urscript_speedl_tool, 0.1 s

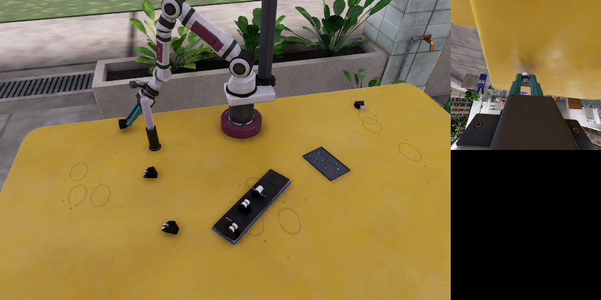R -419 822 1077, -63 70 -32, 45 0 -89, 18. Camera 860, -2 68 73, 100 2 0

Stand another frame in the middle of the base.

speedl(in_tool([-0.111, 0.055, -0.001, -0.16, 0.36, -0.29]), a=5)
rq_move(255)
